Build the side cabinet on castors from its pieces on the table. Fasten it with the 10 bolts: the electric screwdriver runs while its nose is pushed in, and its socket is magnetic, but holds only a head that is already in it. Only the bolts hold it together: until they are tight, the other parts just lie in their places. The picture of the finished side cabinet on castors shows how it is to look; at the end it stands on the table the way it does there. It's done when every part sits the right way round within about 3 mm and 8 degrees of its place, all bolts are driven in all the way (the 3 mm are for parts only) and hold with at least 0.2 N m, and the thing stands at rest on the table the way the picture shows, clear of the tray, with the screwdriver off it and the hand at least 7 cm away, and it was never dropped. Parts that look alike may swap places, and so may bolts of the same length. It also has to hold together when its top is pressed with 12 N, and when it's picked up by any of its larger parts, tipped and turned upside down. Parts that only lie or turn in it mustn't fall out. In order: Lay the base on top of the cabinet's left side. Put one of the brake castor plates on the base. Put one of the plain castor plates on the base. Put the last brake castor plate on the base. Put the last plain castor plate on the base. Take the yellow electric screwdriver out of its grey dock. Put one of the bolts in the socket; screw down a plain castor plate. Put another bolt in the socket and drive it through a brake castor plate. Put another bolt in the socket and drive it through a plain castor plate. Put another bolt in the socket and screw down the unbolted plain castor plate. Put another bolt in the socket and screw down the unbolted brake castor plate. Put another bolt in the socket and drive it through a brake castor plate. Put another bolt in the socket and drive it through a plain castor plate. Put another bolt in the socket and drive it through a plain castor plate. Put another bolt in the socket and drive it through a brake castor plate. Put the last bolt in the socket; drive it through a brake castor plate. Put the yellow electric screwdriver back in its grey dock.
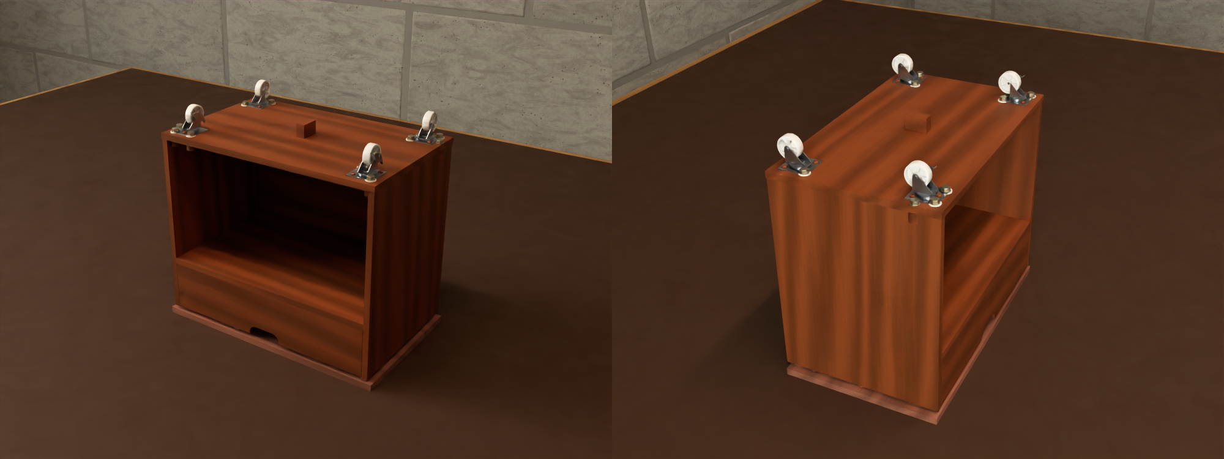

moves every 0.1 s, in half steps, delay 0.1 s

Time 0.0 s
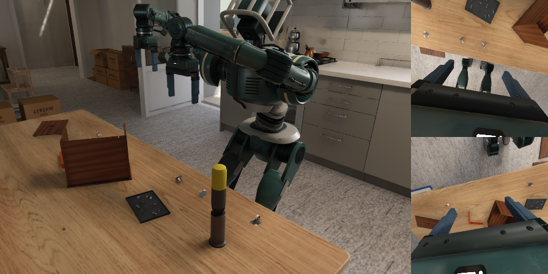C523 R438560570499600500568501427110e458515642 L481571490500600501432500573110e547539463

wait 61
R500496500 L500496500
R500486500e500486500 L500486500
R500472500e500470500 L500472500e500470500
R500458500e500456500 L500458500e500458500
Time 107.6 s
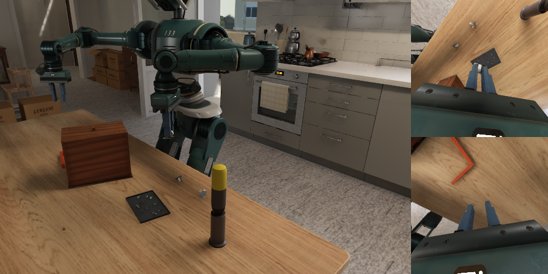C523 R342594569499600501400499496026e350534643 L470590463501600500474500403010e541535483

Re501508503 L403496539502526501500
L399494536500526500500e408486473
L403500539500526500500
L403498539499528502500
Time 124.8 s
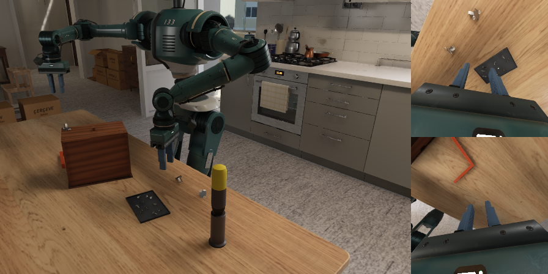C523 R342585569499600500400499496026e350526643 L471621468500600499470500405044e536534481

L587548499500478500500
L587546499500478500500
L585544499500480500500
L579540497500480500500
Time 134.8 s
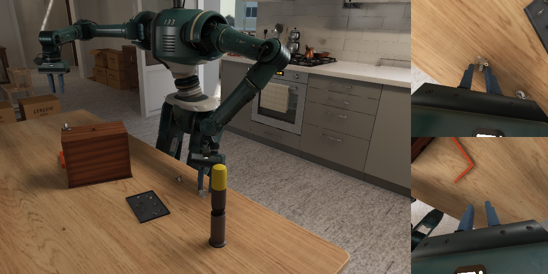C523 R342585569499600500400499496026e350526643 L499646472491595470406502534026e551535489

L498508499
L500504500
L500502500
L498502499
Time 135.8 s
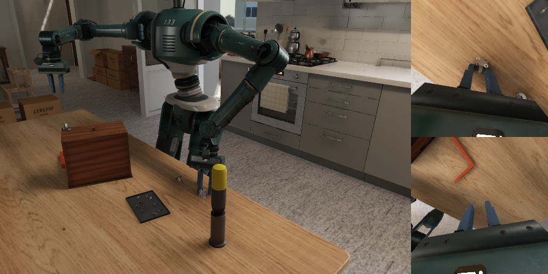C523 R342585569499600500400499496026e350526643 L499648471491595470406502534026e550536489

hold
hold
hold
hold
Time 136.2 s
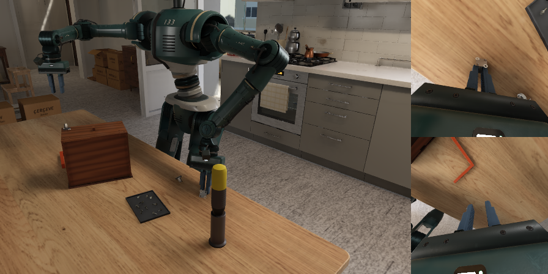C523 R342585569499600500400499496026e350526643 L499648471491595470406502534008e550536489

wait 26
L499488502
L499470502502498501500
L496448492506490500500
L494432481510480501500
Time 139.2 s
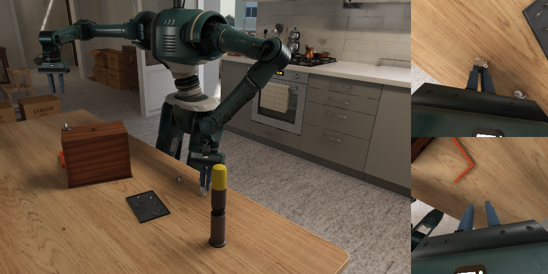C523 R342585569499600500400499496026e350526643 L499643471492595472405501532008e551534490

L489422469514474503500
L487418458518472504500
L483418450518470502500
L480418447516470501500
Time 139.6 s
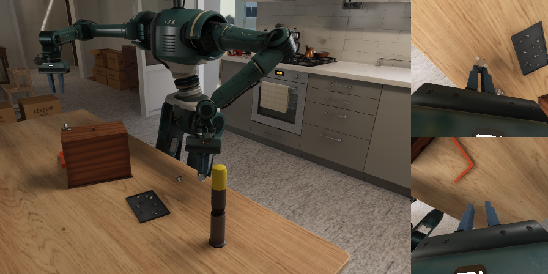C523 R342585569499600500400499496026e350526643 L496626463494598481401497513008e556528493

L477422444517470499500
L476430439517468499500
L475464441517470499500
L479504449515472499500
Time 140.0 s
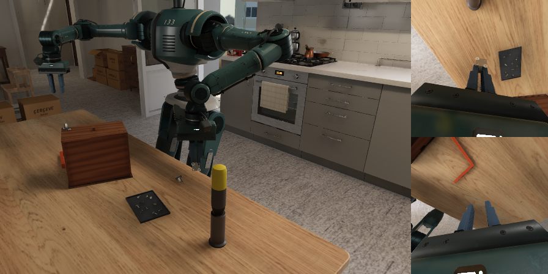C523 R342585569499600500400499496026e350526643 L491610451497600493401496489008e554528491

L487528468509478497500
L496534488505486497500
L501524498503492499500
hold
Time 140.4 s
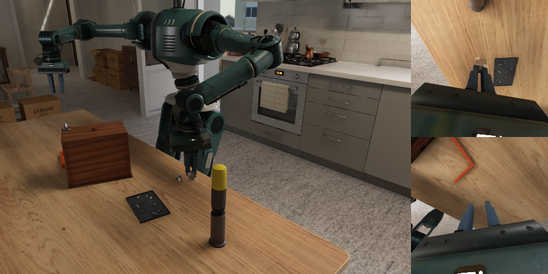C523 R342585569499600500400499496026e350526643 L489615445500600500403500475008e546532486

hold
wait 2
R500504500 L500504500
R500518500e499518502 L500518500e498514499
R500534500e499536502 L500536500e500532500
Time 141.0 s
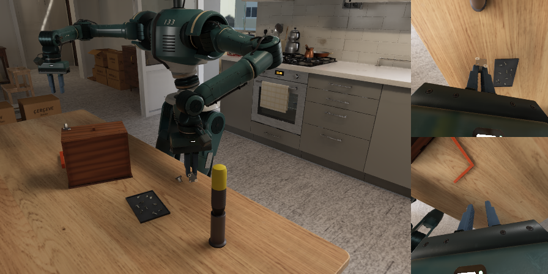C523 R342585569499600500400499496026e350526643 L489616445500600500404500474008e546532486

R500542500e499546502 L498544499e500544500
R500540500e500542500 L498538499e502542501
R500528500 L500526500
R500512500 L502512501
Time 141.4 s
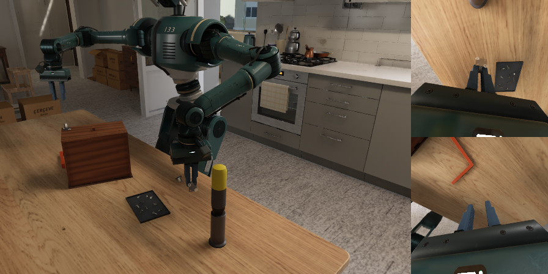C523 R342594569499600500400499496026e350535643 L489625445500600500403500474008e545541485

hold
hold
hold
hold
hold
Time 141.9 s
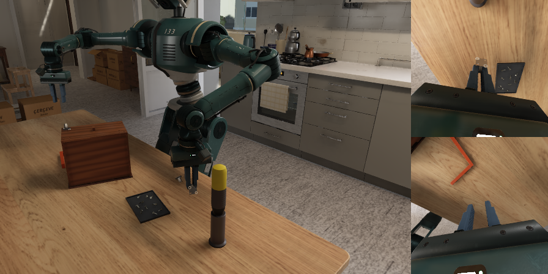C523 R342595569499600500400499496026e350535643 L489626445500600500404500474008e545541485

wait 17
L492496504503500503500
L478492514508498507500
L460484527518494515500
L436476540530492525500
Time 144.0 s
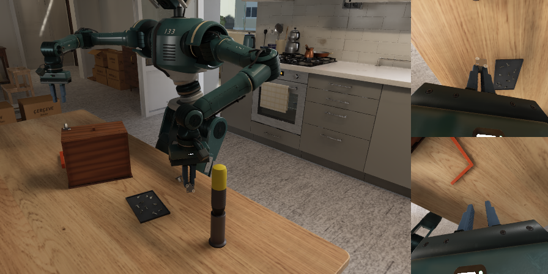C523 R342595569499600500400499496026e350535643 L486625447496600505404497473008e545541485

L419468547540490530500
L411462552544488532500
L406458553546488532500
L406458553548488533500
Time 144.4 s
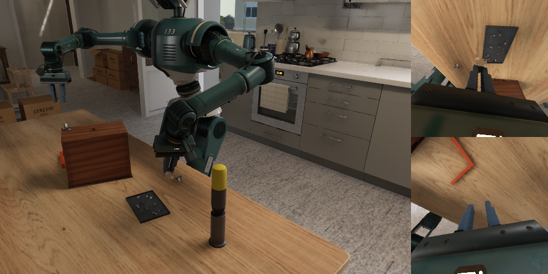C523 R342595569499600500400499496026e350535643 L468618458473591532409486462008e541543483

L407456551549490531500
L407456551549490531500
L409456552549490529500
L411454551550492527500e456528492
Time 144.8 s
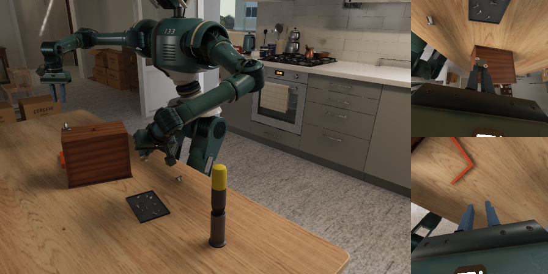C523 R342595569499600500400499496026e350535643 L447608470450564559416482449008e533549480

L412452549550494527500
L412452549550494527500
L415454547550496527500
L417456542552496528500
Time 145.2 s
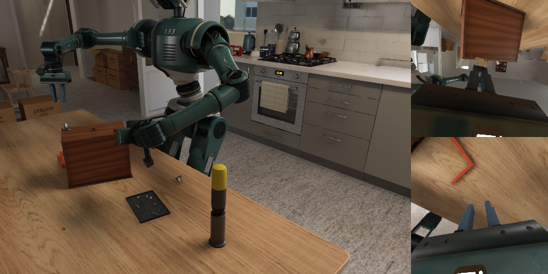C523 R342595569499600500400499496026e350535643 L428597481438527574422487439008e522557479

L419462540552498528500
L420466543550500527500
L428478539547500524500
L443504532538500519500
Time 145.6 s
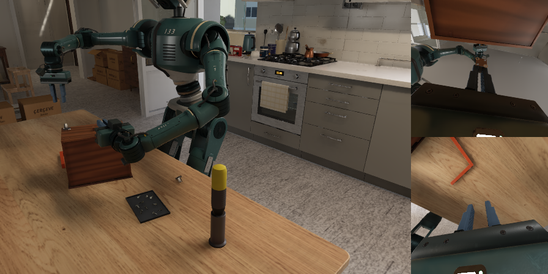C523 R342595569499600500400499496026e350535643 L410589490437485576424496435008e508569482

L465526522527500513500
L486534510513500506500
L497528501
L500514500
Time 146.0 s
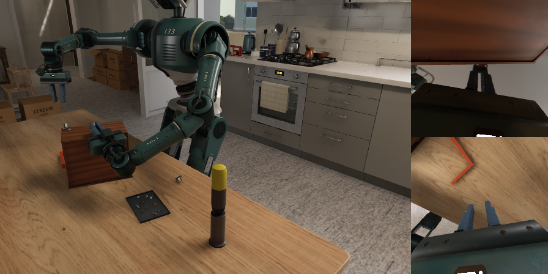C523 R342595569499600500400499496026e350535643 L404594494439467572424501435008e496579489

hold
hold
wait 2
L500504500
L499506497
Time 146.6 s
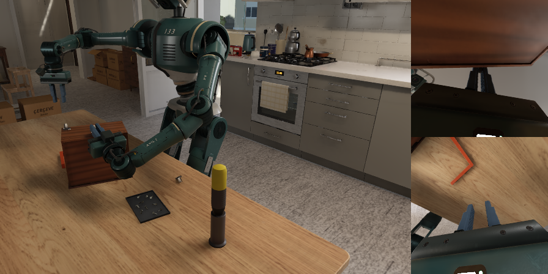C523 R342595569499600500400499496026e350535643 L403595494439468572424500435008e495580490

L498508499
L498506499
L500506500
L500506500
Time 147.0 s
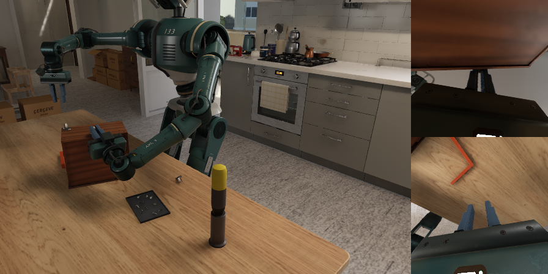C523 R342595569499600500400499496026e350535643 L403596493439467572424500435008e493580490

hold
L498504499
L498504499
hold
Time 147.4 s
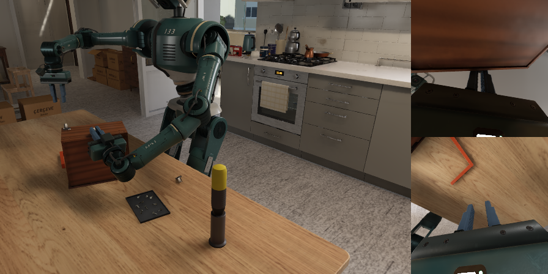C523 R342595569499600500400499496026e350535643 L403597493438468572424500435008e492580491

L500500500
hold
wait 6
L499500502500500500518
hold
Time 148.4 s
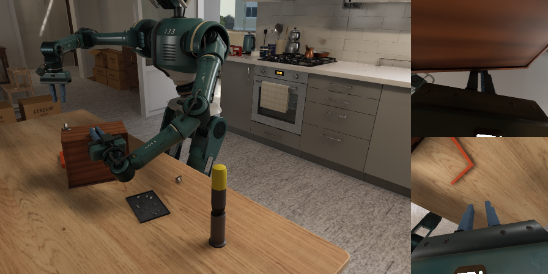C523 R342595569499600500400499496026e350535643 L403597493438468572424500435008e492580491

hold
L500502500
L503496497500500500504
L509484491
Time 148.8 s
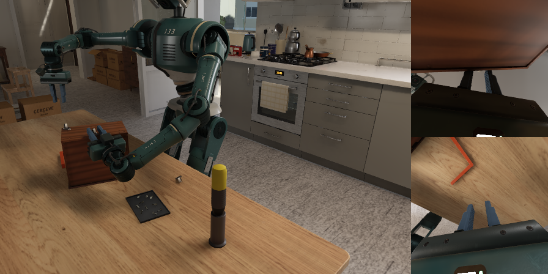C523 R342595569499600500400499496026e350535643 L403597493438468572424501435029e492580491

L513476487498500499500
L511476487493500496500
L506484494480500483500
L500492500462500468500
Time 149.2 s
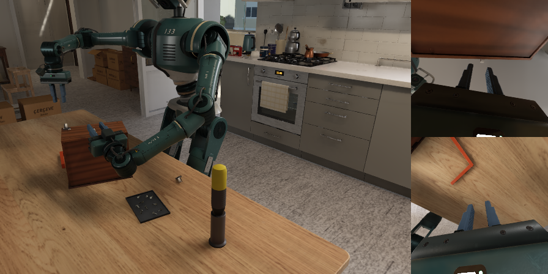C523 R342595569499600500400499496026e350535643 L405593491438473573424500435030e496578488

L496500505451500458500
L494504506446500454500
L494506506442500451500
L494506506441500451500
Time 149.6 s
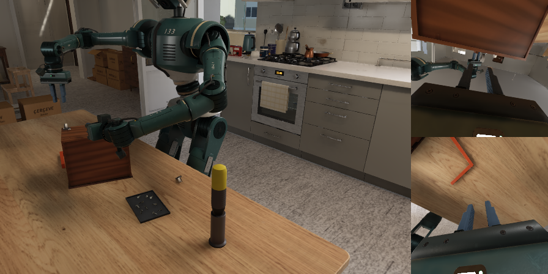C523 R342595569499600500400499496026e350535643 L404593492437521575424500435030e505564480

L496506505442500451500e487410477
L497506503442500451500
L500504500442500451500
L500502500442500451500
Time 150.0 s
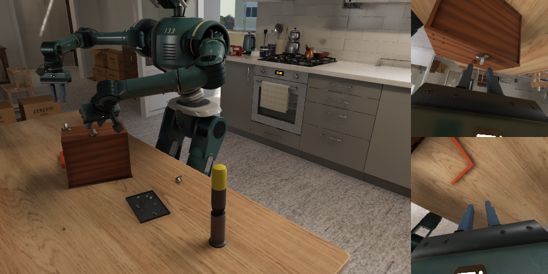C523 R342595569499600500400499496026e350535643 L404595493455571554424500436030e503545475

L501500498442500451500
L501496496441500451500
L502494494447500457500e414434524
L501492496458500467500
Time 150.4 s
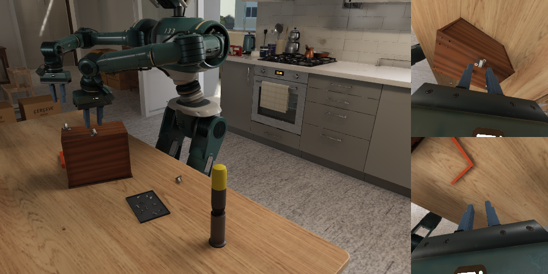C523 R342595569499600500400499496026e350535643 L404594492486598515423499436030e487529476

L503494499473500478500
L502498501489500490500
hold
hold
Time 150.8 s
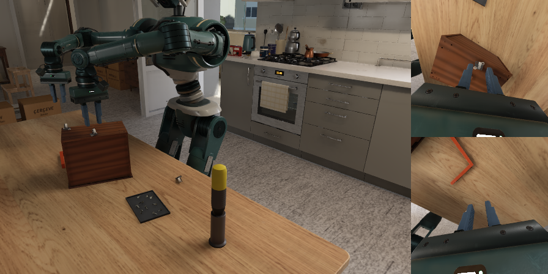C523 R342595569499600500400499496026e350535643 L405593492500600499423499436030e477522480

hold
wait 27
L497504503500500500503
L491512508500502500500
L489520507500502500495
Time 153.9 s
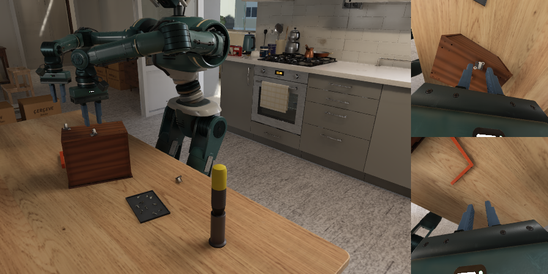C523 R342595569499600500400499496026e350535643 L404594492500600499423499436033e476522480

L494526504500502500500
L500526500
L501524498
L500518500
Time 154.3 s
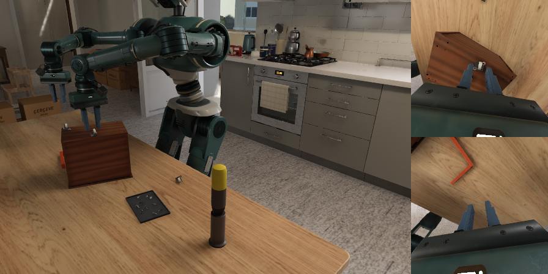C523 R342595569499600500400499496026e350535643 L403599493500600499422499437028e474525481

L500508500
hold
L500500500500500500472
hold
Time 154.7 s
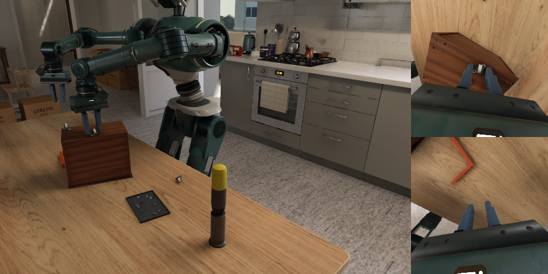C523 R342595569499600500400499496026e350535643 L403601493500600499422499437028e474526481

hold
hold
hold
hold
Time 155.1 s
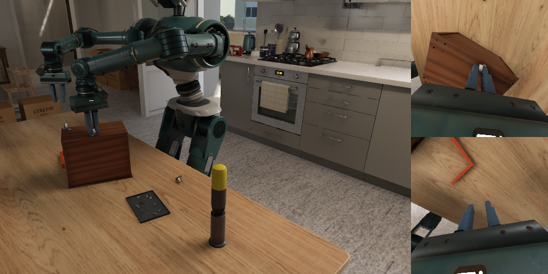C523 R342595569499600500400499496026e350535643 L403601493500600499422499437008e474526481

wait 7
L500492500
L502478501
L510462501500504500500
L523450506500512500500
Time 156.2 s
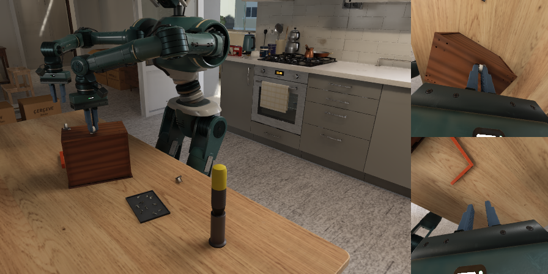C523 R342595569499600500400499496026e350535643 L403598493499600499422499438008e475525480

L546450509500518500500
L571464509501522498500
L585486509501522498500
L587510510501522498500
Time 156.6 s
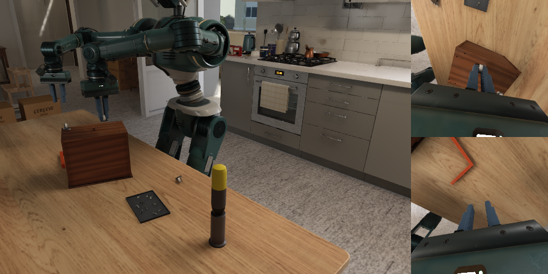C523 R342595569499600500400499496026e350535643 L415589495499600499414499449008e485520478

L568526510501520498500
L536532506503514499500e527508494
L512530502502508501500
L504524501500502500500
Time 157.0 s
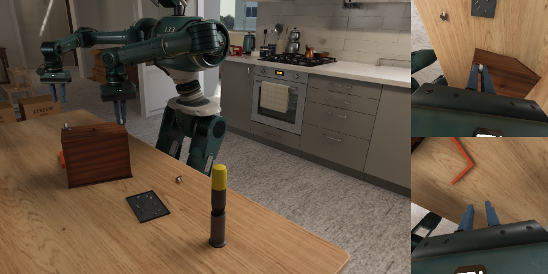C523 R342595569499600500400499496026e350534643 L427594496500600500408500460008e497522475

L502514501
L502506501
hold
L500500500
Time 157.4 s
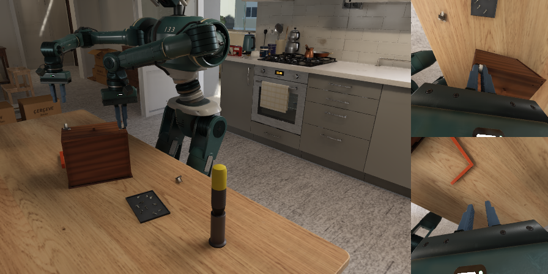C523 R342595569499600500400499496026e350534643 L428597497500600500408500461008e497523475

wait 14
L499500502
L495504509500496500500
L493508515500492500500
L491508516
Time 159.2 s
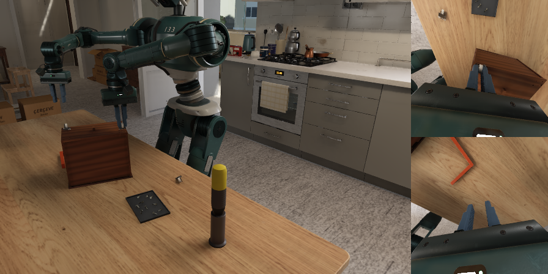C523 R342595569499600500400499496026e350534643 L427597498500600500409500459008e496523475

L491510514
L494512511
L498512506
L499510504
